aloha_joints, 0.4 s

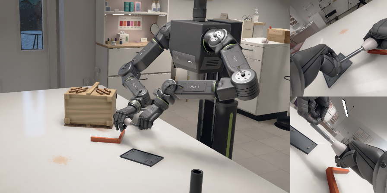R joints 44 15 -88 94 -22 -54 84, 497 107 63, 43 25 -87, 79 36 50, 0, tips 13 39 102, 17 46 104, 5 27 96, -11 39 103, -24 40 90. L joints 36 65 -66 125 22 -61 87, 451 220 94, 5 -22 -97, -98 -22 0, 0, tips 14 -35 90, 16 -45 92, 5 -37 52, -9 -37 47, -19 -35 42. Torso joints 741. Base. Camera 1152 1484 622, -47 -84 -26, -88 48 4
[0.630, 1.134, -1.151, 2.185, 0.386, -1.065, 1.518, 0.00, 0.014, -0.035, 0.090, 0.016, -0.045, 0.092, 0.005, -0.037, 0.052, -0.009, -0.037, 0.047, -0.019, -0.035, 0.042, 0.770, 0.269, -1.542, 1.643, -0.380, -0.947, 1.470, 0.00, 0.013, 0.039, 0.102, 0.017, 0.046, 0.104, 0.005, 0.027, 0.096, -0.011, 0.039, 0.103, -0.024, 0.040, 0.090, 0.741, 0.000, 0.000, 0.000]

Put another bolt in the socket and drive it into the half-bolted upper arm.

[0.632, 1.129, -1.153, 2.185, 0.390, -1.064, 1.511, 0.00, 0.018, -0.051, 0.079, 0.020, -0.029, 0.079, 0.005, -0.037, 0.052, -0.009, -0.037, 0.046, -0.018, -0.035, 0.042, 0.773, 0.270, -1.543, 1.651, -0.370, -0.958, 1.459, 0.00, 0.012, 0.056, 0.094, 0.017, 0.033, 0.098, 0.005, 0.026, 0.096, -0.011, 0.039, 0.103, -0.024, 0.037, 0.090, 0.741, 0.000, 0.000, 0.000]
